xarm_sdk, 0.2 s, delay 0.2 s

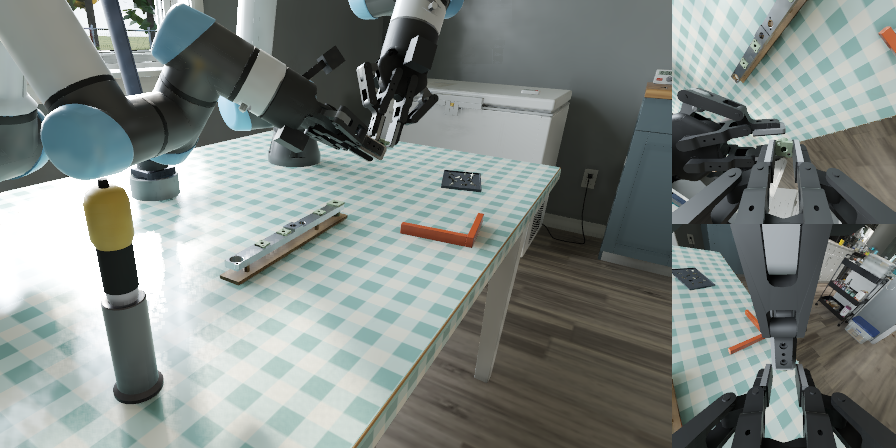R 533 -25 193, 62 60 -51, 78 -54 31, 26. L 547 10 217, 1 -49 -87, 62 69 -37, 19. Camera 843 -585 342, -49 78 -39, 84 54 3
right.set_servo_cartesian([533.2, -24.7, 192.7, 148.6, -53.7, 81.4])
right.set_gripper_position(257)
left.set_servo_cartesian([547.5, 10.0, 216.7, -156.9, 18.2, 145.3])
left.set_gripper_position(185)

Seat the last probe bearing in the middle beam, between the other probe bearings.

right.set_servo_cartesian([528.9, -30.5, 194.9, 148.6, -53.7, 81.4])
left.set_servo_cartesian([547.4, 10.0, 216.8, -156.8, 18.2, 145.3])
left.set_gripper_position(89)
